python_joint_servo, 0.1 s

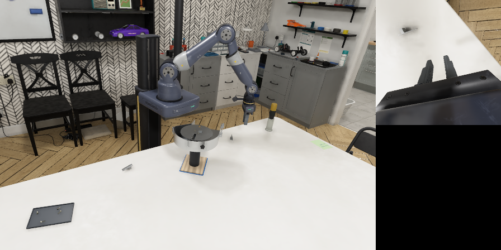R joints -43 58 84 0 38 -4, 408 325 90, 0 0 -100, -72 69 0, 27. Torso joints 585. Base. Camera 1184 -895 776, -64 61 -46, 67 74 5
arm.servo_j([-0.748, 1.017, 1.465, 0.007, 0.667, -0.065])
arm.gripper.move(0.027)
torso.move(0.585)
base.move(0.000, 0.000, 0.000)

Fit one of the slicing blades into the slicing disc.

arm.servo_j([-0.729, 1.029, 1.511, 0.003, 0.610, -0.081])
